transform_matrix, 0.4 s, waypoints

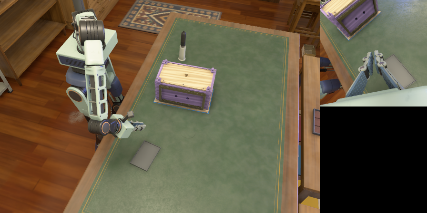R 408 -299 921, 33 64 -70, 87 -49 -4, 6. Base. Camera 738 -1001 2000, -20 60 -77, 95 31 -1
matrix: 0.365 0.871 0.327 0.408 0.596 -0.489 0.637 -0.299 0.715 -0.038 -0.698 0.921; gripper: 0.006
base: 0.000 0.000 0.000

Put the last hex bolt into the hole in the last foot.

matrix: 0.127 0.992 0.028 0.396 0.844 -0.123 0.523 -0.190 0.522 -0.043 -0.852 0.961; gripper: 0.000
